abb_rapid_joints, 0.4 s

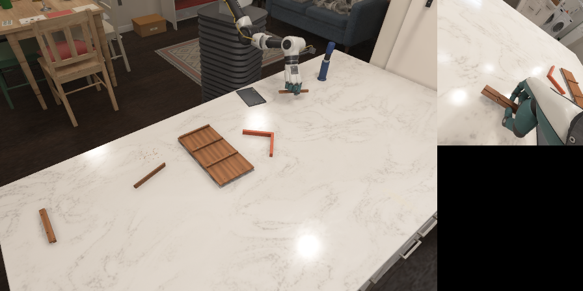R joints 48 13 59 -8 -79 37, 628 -400 39, -8 9 -99, 71 -70 -12, 6, tips 18 31 107, 18 60 108, 6 45 63, -10 43 56, -22 42 51. Torso joints 276. Base. Camera 1121 -1612 832, -46 58 -67, 79 61 -1
MoveAbsJ [48.1,13.3,59.2,-7.6,-78.7,37.4], vmax, fine, tool0;
g_MoveTo 6.1;
Set_thumb [17.8,31.5,107.0];
Set_index [18.0,60.1,108.3];
Set_middle [6.1,45.1,62.6];
Set_ring [-10.3,43.2,56.1];
Set_little [-22.1,42.2,50.9];
Set_torso [276.1];
Set_base [0.0,0.0,0.0];

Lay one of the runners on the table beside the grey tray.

MoveAbsJ [47.8,13.2,60.1,-7.8,-79.3,37.4], vmax, fine, tool0;
g_MoveTo 0.0;
Set_thumb [18.0,36.6,104.0];
Set_index [19.1,54.2,105.8];
Set_middle [6.2,45.1,62.6];
Set_ring [-10.4,43.4,56.0];
Set_little [-21.5,41.4,51.2];
Set_base [0.3,0.0,0.0];
